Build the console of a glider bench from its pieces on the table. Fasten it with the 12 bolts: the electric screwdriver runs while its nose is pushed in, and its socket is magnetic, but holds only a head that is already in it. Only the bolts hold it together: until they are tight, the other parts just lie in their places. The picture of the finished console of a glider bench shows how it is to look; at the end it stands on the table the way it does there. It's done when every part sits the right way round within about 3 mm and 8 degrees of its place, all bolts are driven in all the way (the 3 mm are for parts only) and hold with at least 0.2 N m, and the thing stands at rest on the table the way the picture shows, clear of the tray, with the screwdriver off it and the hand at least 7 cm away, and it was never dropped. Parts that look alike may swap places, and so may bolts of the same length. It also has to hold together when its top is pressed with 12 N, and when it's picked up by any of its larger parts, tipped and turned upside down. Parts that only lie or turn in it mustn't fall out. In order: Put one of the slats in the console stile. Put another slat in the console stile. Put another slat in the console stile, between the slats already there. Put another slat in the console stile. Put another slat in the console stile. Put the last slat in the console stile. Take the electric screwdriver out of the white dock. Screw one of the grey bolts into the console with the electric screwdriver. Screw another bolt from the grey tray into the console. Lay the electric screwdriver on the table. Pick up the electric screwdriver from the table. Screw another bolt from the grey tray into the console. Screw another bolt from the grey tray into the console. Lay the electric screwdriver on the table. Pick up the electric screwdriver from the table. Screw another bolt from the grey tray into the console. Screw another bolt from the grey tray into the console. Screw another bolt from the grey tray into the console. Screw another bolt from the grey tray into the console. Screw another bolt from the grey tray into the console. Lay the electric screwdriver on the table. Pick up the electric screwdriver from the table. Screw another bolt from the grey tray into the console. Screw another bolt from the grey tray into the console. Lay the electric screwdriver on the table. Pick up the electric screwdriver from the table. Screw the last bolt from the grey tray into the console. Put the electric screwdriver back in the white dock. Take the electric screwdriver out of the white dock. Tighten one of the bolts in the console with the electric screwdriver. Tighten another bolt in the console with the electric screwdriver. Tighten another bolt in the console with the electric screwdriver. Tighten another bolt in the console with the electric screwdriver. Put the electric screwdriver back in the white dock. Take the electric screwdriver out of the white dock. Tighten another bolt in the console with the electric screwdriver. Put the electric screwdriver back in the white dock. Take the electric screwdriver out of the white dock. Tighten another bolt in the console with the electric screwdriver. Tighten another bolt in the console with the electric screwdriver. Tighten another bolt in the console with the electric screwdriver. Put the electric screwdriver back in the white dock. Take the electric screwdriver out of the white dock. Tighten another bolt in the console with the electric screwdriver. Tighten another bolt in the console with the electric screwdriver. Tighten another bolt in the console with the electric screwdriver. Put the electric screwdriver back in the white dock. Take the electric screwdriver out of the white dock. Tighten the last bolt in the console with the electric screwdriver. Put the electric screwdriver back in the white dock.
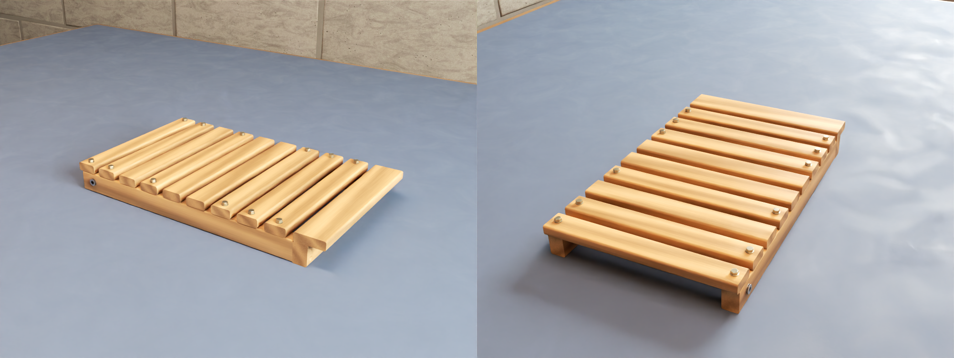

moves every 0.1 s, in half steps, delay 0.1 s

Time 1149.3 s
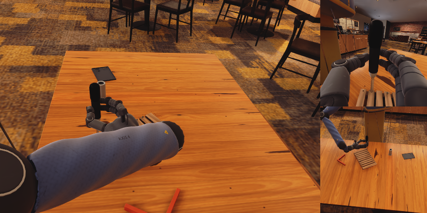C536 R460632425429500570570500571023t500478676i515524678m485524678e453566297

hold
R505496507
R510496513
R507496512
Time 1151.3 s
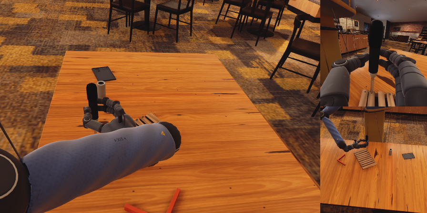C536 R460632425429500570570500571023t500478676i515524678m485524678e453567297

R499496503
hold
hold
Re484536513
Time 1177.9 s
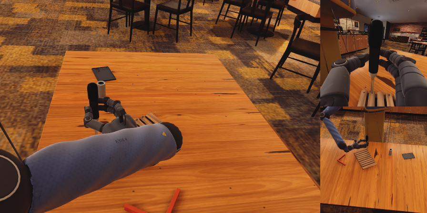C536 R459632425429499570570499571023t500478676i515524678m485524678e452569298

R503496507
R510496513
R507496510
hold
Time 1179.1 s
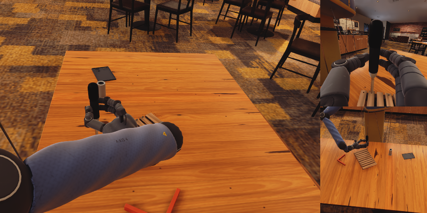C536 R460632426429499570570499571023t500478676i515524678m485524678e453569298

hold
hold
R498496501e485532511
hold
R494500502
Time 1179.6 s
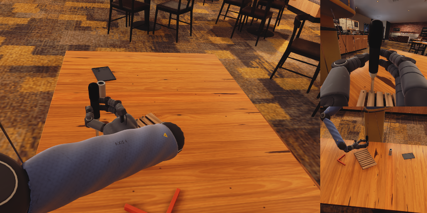C536 R460632426429499570570499571023t500478676i515524678m485524678e450573299

R498506501500500500500e514492507
R496508502
R496506500
hold
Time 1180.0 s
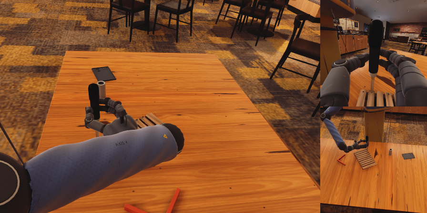C536 R460633426429498570570499571023t500478676i515524678m485524678e451572300

hold
hold
hold
hold
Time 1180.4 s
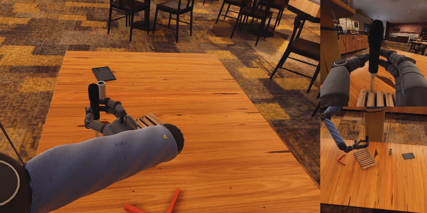C536 R460633426429498570570499571023t500478676i515524678m485524678e451573300

hold
hold
hold
hold
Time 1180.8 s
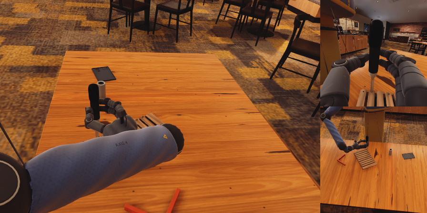C536 R460633426429498570570499571023t500478676i515524678m485524678e451573300

hold
hold
hold
hold
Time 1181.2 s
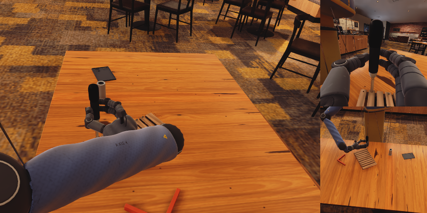C536 R460633426429498570570500571023t500478676i515524678m485524678e451573300

hold
hold
hold
hold
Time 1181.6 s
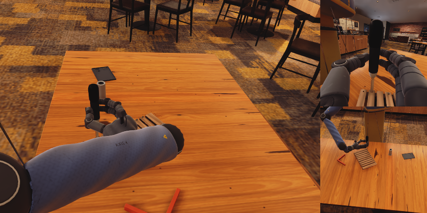C536 R460633426429498570570500571023t500478676i515524678m485524678e451573300

R492496506496500495500e505488496
R487494510492500491500
R482494514488500488500e496480480
R479494518486500487500
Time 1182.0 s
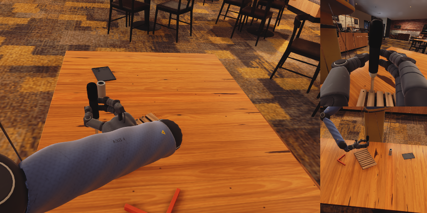C536 R458633428429506570570500571023t500478676i515524678m485524678e451570297

R481494517486502487500
R481496517487502486500
R481496517487500486500
R479496518486500487500
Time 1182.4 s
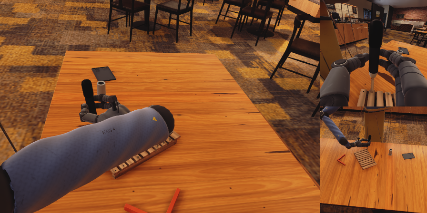C536 R455633432430521568570500571023t500478676i515524678m485524678e449567293

R480496519487500486500
R482498519487500484500
R481498517485502485500
R480498515486502487500
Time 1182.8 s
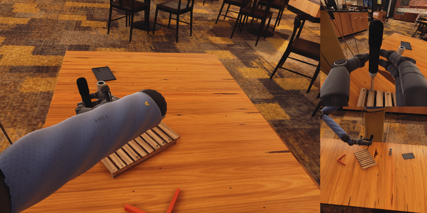C536 R452634435433534566570500571023t500478676i515524678m485524678e449566292

R480492515488500488500
R485486515488500488500
R491486508492500492500
R494492502498500496500
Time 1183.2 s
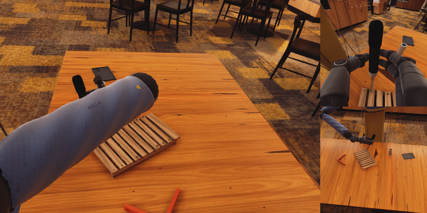C536 R448633438437546562570500571023t500478676i515524678m485524678e450564292

hold
hold
hold
hold
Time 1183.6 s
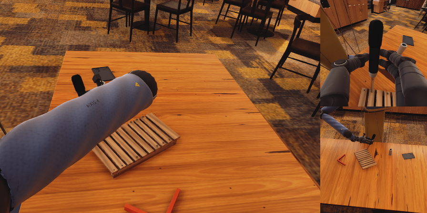C536 R448633438437547562570500571023t500478676i515524678m485524678e450564292

hold
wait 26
R498488501
R499468503
R501446508497500499500
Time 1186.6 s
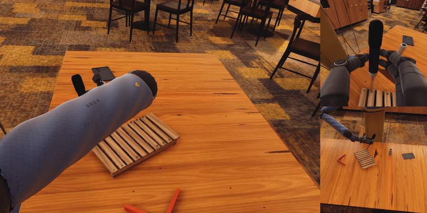C536 R448632438437546562570500571023t500478676i515524678m485524678e450564292

R503430518496500495500
R508430529492500492500
R510452535492498491500
R512474538492498491500
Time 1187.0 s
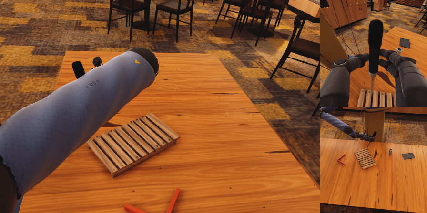C536 R449620442439551561570500571023t500478676i515524678m485524678e453560292

R512492538492500491500
R511500537490500491500
R509504537490500491500
R510504539492500491500e528508540
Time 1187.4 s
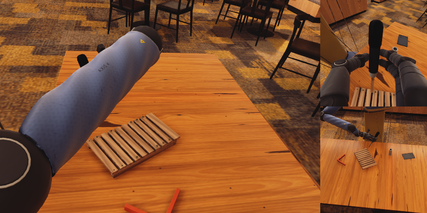C536 R453618450442559557570500571023t500478676i515524678m485524678e459564302

R512504538492500491500e535492537
R513504536491500489500e538488538
R514504538491500489500e534492540
R512504538489502489500e535488542
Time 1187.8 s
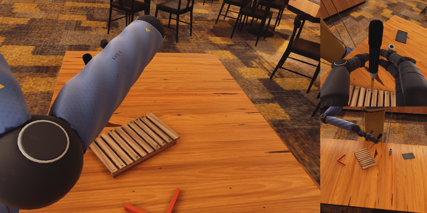C536 R456620458447567552570500572023t500478676i515524678m485524678e467565311

R512504538489502489500e539478540
R511506537492500491500e540474542
R513506536492500491500e538478543
R511506537491500489500e533486547
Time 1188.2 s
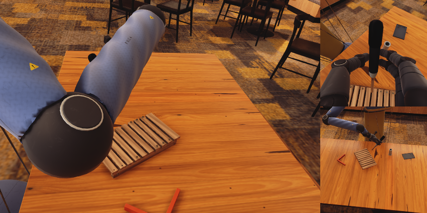C536 R459623466452574547570501571023t500478676i515524678m485524678e475561321

R511506537491500489500e534482549
R512504538491502489500e536472548
R510506539491502489500e536470550
R512508538490500491500e533474553
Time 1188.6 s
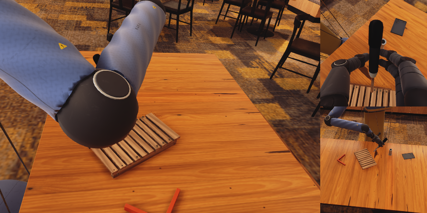C536 R463625474458580542570500571023t500478676i515524678m485524678e483557333

R512508538490500491500e530480555
R512506538491500489500e530476555
R511506537491500489500e528474555
R509506537491500489500e524476557
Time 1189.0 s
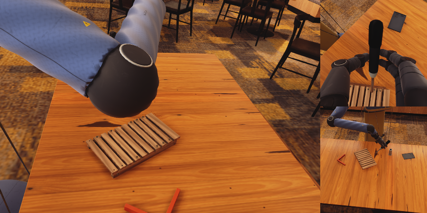C536 R466628483463586536570501571023t500478676i515524678m485524678e490552345

R509508537491500489500e525472559
R510508539491502489500e526470561
R512508538491502489500
R511510537490500491500e514486564
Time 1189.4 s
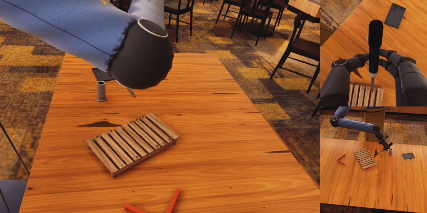C536 R470631492471591529571500570023t500478676i515524678m485524678e497546362

R511510537492500491500e517472565
R512508538491500489500e519466566
R509508537491500489500e514472568
R509508537491500489500e512466569
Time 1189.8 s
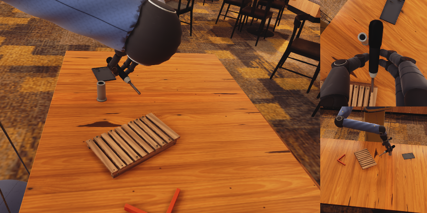C536 R473635499476595523571501571023t500478676i515524678m485524678e500541373

R512508538491500489500e512462569
R511510537491500489500
R512510538492502491500e501484569
R512510538492502491500e501470574
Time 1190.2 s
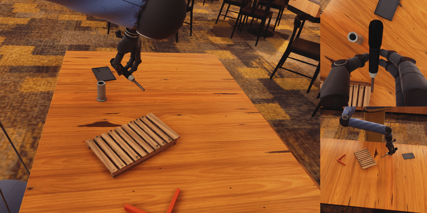C536 R476638508485598515571500571023t500478676i515524678m485524678e502534392

R511516537491500489500e500468576
R511530537491500489500
R508552534492500491500
R508570529494500492500e482532560
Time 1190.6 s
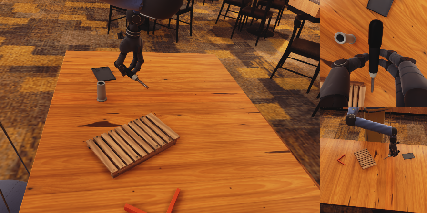C536 R479645516491599508571501570023t500478676i515524678m485524678e500532408

R505586522495500493500
R503584516497500493500
R499566509
R498546505e487524516
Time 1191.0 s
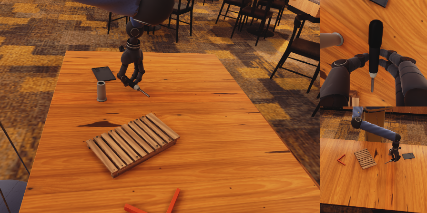C536 R481663521495600504571501570023t500478676i515524678m485524678e496541417

R497530499499500498500
R497520499t500514494i500489496m500489497
R496510502t500502499i500498499m500498499
Rt500499500i500501500m500501500
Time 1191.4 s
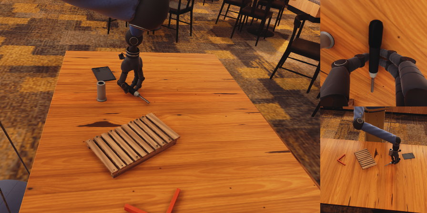C536 R481671521496600503571501570023t500478676i515524678m485524678e495543419

Rt500498500i500502500m500503500
Rt500497500i500504500m500504500
Rt500495500i500504500m500505500
Rt500494500m500502500
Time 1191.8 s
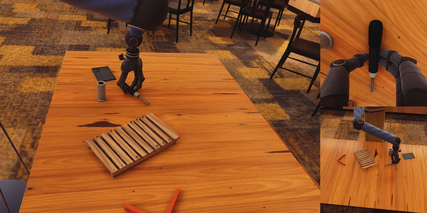C536 R481671521496600503571500570029t500475676i515526678m485527678e495543419

Rt500496500i500501500
Rt500494500i500505500m500504500
R497496499t500495500
hold
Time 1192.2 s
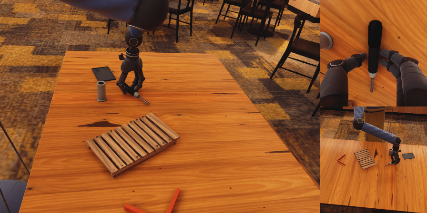C536 R481671521496600504571500570038t500469677i515529678m485530678e495543419

R498496501
hold
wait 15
R498500501
R496504500499500498500
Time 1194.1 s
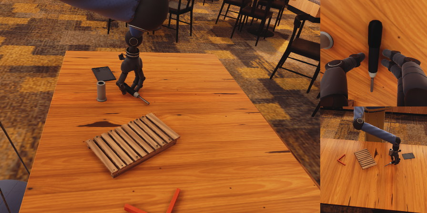C536 R481670521496600504571500570046t500465677i515533678m485533678e495543419

R496506500498498496500
hold
hold
hold
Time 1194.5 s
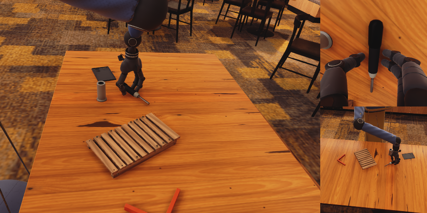C536 R481671521498600503571500571046t500465677i515533678m485533678e494543420

hold
Rm500501501
Rt500502500i500497500m500499501
Rt500505500i500494499m500496500
R497498499m500495500
Rt500505500i500494500
Rt500505500i500496500m500495500
Rt500505500i500496500m500495500
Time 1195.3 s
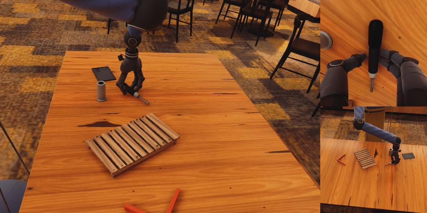C536 R481671521498600503571499571036t500470677i515527678m485529678e494543419

Rt500505500i500495500
R498498501t500505500i500495500m500495500
R496496502t500505500i500501500m500495500
Rt500499500i500501500m500495500
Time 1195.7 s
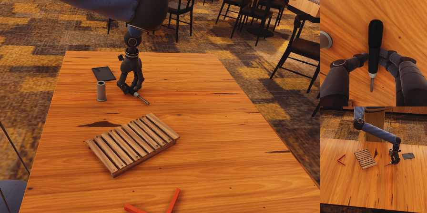C536 R481671521498600503571500571026t500476677i515524679m485524678e494543419

Rt500506498i500493498m500496499
Rt500515494i500486496m500489496
Rt500523490i500481493m500483493
Rt500523490i500482493m500483493
Ri500481494m500483494
R498496501
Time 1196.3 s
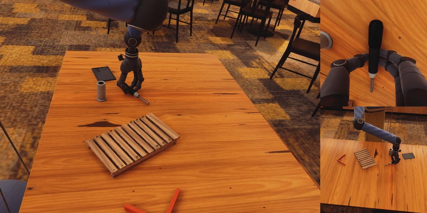C536 R481671521498600503571500571023t500477676i515523678m485523678e494543419

hold
R498492501i500481493
R498486501
R498476501
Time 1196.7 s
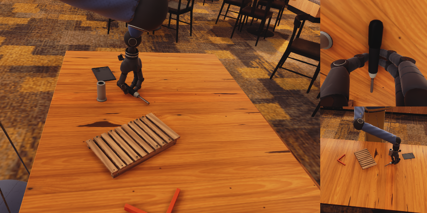C536 R481671521498600503571500571023t500478676i515523678m485523678e494543419

R498466501
R498462501
R498462501t500522491
R498464501
